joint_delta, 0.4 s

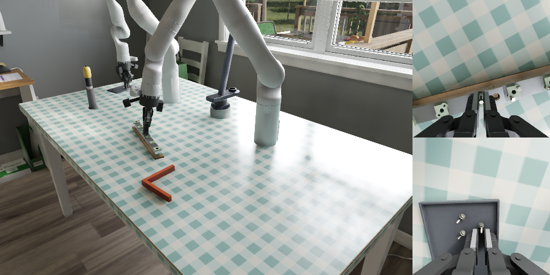R joints -53 40 36 121 -45 33 -46, 134 -696 788, 0 0 -100, -20 98 0, 8. L joints 46 35 7 111 -6 23 -7, 429 24 828, 17 -10 -98, -48 -88 1, 5. Camera 980 1032 1339, -59 -68 -44, -76 65 -1

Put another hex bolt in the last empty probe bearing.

R497504495500496496504501 L465549475372507682504495
